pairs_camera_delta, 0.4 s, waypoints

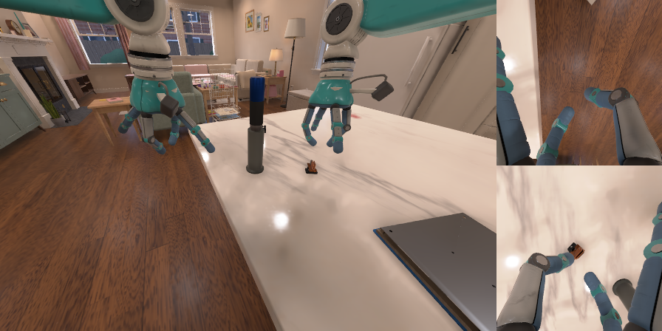R 171 -56 383, -2 92 40, -99 -7 12, 22, tips 0 -18 124, 96 0 108, 0 18 123, -96 0 109. L -169 -45 344, -13 79 59, -19 57 -80, 22, tips 0 18 124, 96 0 108, 0 -18 123, -96 0 109. Base. Camera 256, 0 -83 -56

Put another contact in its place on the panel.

R: position x=-4 y=+16 z=+20 rotation rx=+0.5 ry=-0.1 rz=+0.0 grip=+1 index index_x=+0 index_y=+0 index_z=+0 middle middle_x=+0 middle_y=+0 middle_z=+0 ring ring_x=+0 ring_y=+0 ring_z=+0 | L: position x=+0 y=+0 z=+0 rotation rx=+0.0 ry=+0.1 rz=+0.1 grip=+1 thumb thumb_x=+0 thumb_y=+0 thumb_z=+0 index index_x=+0 index_y=+0 index_z=+0 middle middle_x=+0 middle_y=+0 middle_z=+0 ring ring_x=+0 ring_y=+0 ring_z=+0 | base forward=+0 left=+0 turn_left=+0.0
